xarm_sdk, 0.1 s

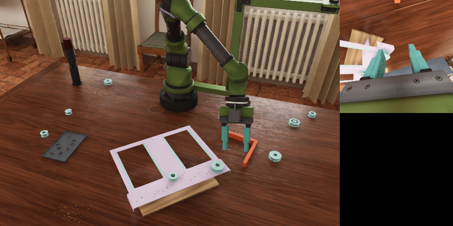R 345 304 877, 49 16 -86, -4 99 16, 52. Camera 1028 359 1478, -76 -30 -58, -35 93 -1
arm.set_servo_cartesian([345.0, 304.3, 877.1, 169.2, 29.4, 176.8])
arm.set_gripper_position(472)

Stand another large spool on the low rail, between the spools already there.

arm.set_servo_cartesian([297.5, 333.0, 874.7, 164.4, 18.2, 179.4])
arm.set_gripper_position(590)
